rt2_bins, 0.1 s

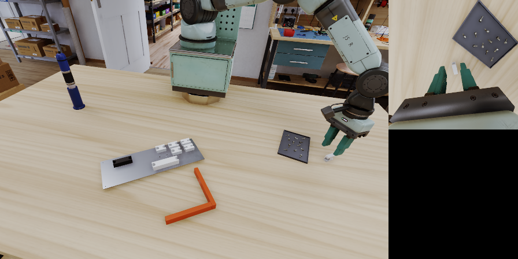R 334 488 827, 1 -2 -100, -84 -54 0, 34. Camera 897 161 1247, -77 -16 -61, -23 97 3

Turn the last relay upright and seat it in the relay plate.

0 125 131 126 129 128 130 163
